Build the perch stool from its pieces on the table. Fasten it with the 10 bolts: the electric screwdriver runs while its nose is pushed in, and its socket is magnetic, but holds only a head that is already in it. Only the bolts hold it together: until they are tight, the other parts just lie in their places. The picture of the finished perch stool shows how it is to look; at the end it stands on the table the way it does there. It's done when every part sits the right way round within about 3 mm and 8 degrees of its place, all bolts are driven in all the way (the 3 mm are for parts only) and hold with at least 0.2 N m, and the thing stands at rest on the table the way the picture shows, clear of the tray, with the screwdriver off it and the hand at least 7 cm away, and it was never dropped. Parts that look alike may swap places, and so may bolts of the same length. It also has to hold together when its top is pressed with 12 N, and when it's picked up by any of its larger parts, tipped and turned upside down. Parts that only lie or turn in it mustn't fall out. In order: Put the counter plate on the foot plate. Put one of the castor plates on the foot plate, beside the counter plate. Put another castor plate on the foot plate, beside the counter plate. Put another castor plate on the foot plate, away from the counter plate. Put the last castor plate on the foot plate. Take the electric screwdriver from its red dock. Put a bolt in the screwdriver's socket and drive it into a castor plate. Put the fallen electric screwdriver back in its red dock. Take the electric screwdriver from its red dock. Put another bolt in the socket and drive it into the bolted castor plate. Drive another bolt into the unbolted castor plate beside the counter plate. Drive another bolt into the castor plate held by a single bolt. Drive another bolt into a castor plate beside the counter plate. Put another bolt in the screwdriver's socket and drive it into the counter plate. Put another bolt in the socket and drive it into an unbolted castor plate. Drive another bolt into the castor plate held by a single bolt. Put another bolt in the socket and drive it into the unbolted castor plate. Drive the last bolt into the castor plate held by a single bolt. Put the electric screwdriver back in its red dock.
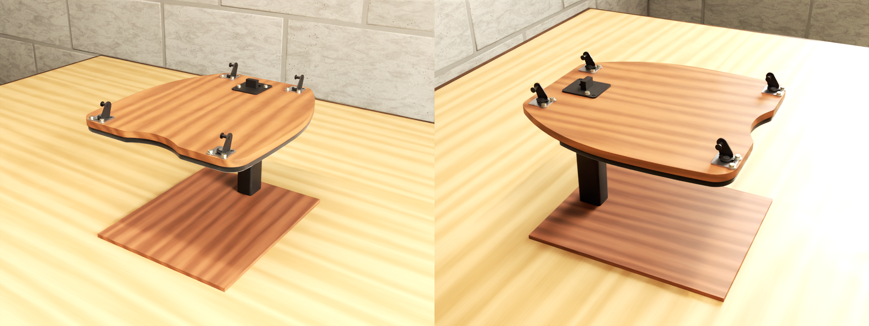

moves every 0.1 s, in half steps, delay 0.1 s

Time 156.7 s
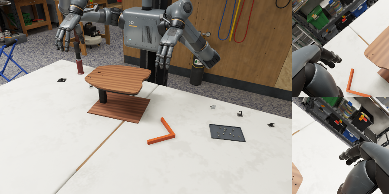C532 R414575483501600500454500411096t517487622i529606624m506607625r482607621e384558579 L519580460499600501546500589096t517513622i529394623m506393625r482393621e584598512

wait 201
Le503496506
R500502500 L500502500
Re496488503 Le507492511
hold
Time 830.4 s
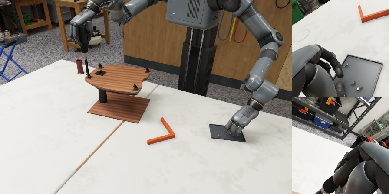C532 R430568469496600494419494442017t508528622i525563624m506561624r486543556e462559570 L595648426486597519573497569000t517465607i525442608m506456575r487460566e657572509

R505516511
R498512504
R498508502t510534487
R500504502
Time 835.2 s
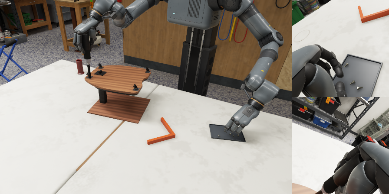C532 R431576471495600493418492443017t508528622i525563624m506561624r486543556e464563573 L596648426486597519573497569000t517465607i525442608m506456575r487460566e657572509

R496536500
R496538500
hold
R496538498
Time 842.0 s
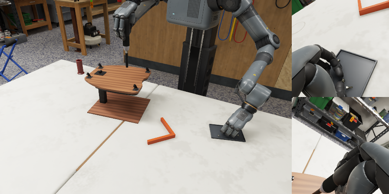C532 R481558467497600495439494421016t508530622i525564625m506560624r486543556e471562560 L593655429489597522569492572000t517465607i525442608m506456575r487460566e654576510

R598496492500484500500t510534486e523498475 L500500500
R598498492500482498500
R600498492500482498500e517488474
R596498494500484500500e509478475
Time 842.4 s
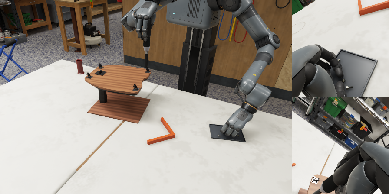C532 R503558465497600494450494413016t508530622i525564625m506560624r486543556e476561554 L593655429489597522569492572000t517465607i525442608m506456575r487460566e654575510

R590498493500484500500e503470474
R579502494500484498500e499470478
R565508496500484498500t510533486e494472485
R547516498498486498500e490480497
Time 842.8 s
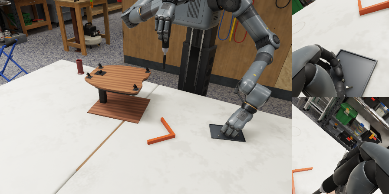C532 R521559463498600494461494408016t508530622i525564625m506560624r486543556e477555549 L593655429488597522569492572000t517465607i525442608m506456575r487460566e654576510

R526522501498488500500t509533486
R510520503500492500500
hold
hold
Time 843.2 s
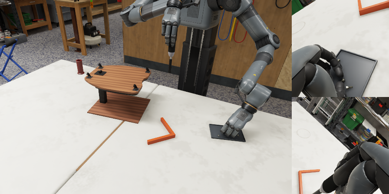C532 R525563463498600494467493406015t507530622i525564624m506560624r486543556e476555550 L593655429489597522569492572000t517465607i525442608m506456575r487460566e654576510

R502498500
hold
hold
Rt511533486 L500502500
L500504500
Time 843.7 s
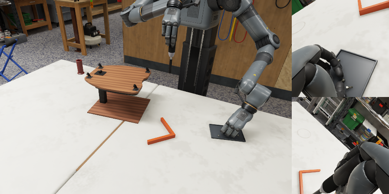C532 R525563463498600494467494406015t507530622i525564624m506560624r486543556e476555550 L593655429489597522569492572000t517465607i525442608m506456575r487460566e654576510

L500504502
L500504502
hold
L498502500
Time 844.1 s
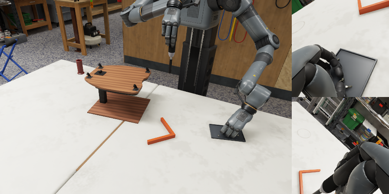C532 R525563463498600494467494406015t507530622i525564624m506560624r486543556e476555550 L593656429489597522569492572000t517465607i525442608m506456575r487460566e654576510

L498502500
L498504500
Li500500501
L500498500
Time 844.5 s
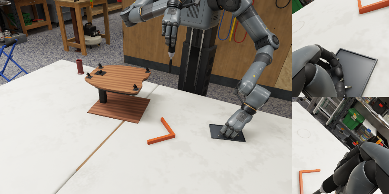C532 R525563463498600494467494406015t507530622i525564624m506560624r486543556e476555550 L592657429488597522569492572000t518465607i525442608m506456575r487460566e653576509

hold
hold
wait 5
Lt500496500i500504500
Lt500495500i500505500
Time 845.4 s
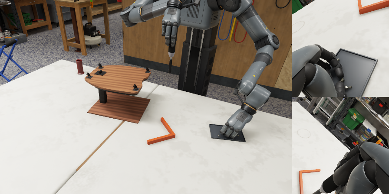C532 R525563463498600494467494406015t507530622i525564624m506560624r486543556e476555550 L592656429488597522569492572000t518466607i525442609m506456575r487460566e654576509

Li500505500
L500500502t500496500i500505500
Lt500501500i500501499
Rt510533486 Lt500499500i500502499m500500498r500499499
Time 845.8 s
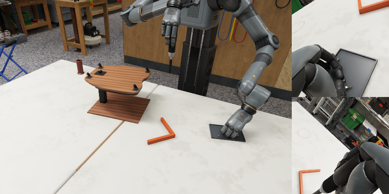C532 R525563463498600494467494406015t507530622i525564624m506560624r486543556e476555550 L592656429489597522569492572000t517461607i524448609m506456575r487460566e654576510

Lt500499499m500500497r500499498
L500500500i500502499r500500497
Lm500500497r500500497
Li500502499
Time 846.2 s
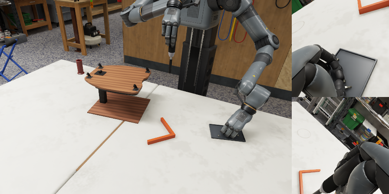C532 R525563463498600494467494406015t507530622i525564624m506560624r486543556e476555550 L592656429489597522569492572000t517461607i524448609m506456572r487460564e654576510

Lt501497499i500504498m500500497r500499498
L500496500m500500497r500499498
L500494500m500500497r500499497
L500490502
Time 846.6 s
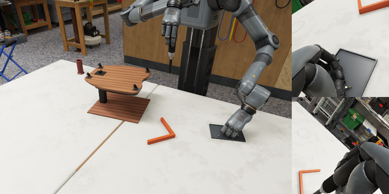C532 R525563463498600494467494406015t507530622i525564624m506560624r486543556e476555550 L592656429488597522569492572000t517460607i524449609m506456568r487459561e654576510

L500486502
L500486500m500500499
L502486500
L502486500
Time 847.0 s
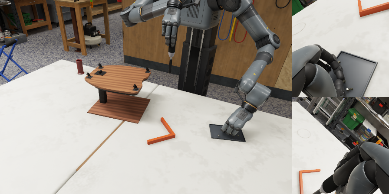C532 R525563463498600494467494406015t507530622i525564624m506560624r486543556e476555550 L592653429488597522569492572000t517460607i524449609m506456567r487458559e655575510

L500490500
hold
hold
hold
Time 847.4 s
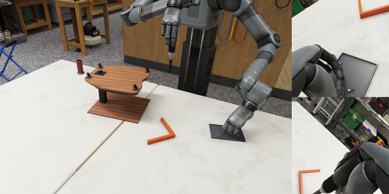C532 R525563463498600494467494406015t507530622i525564624m506560624r486543556e476555550 L592652429489597522569492572000t517460607i524449609m506456566r487458559e655574510

hold
Rt511533486
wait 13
Rt510533486
L498496502502500500500
